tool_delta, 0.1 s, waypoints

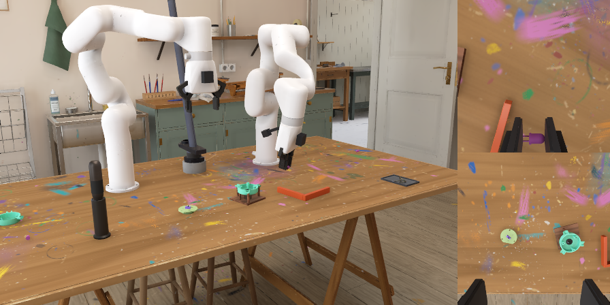R -90 191 1417, 0 100 0, 88 0 48, 89. L 194 407 1517, -11 97 20, 56 -10 82, 23. Camera 516, -1 24 97, 100 3 0

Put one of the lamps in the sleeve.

R500500500 L532395502496520557498
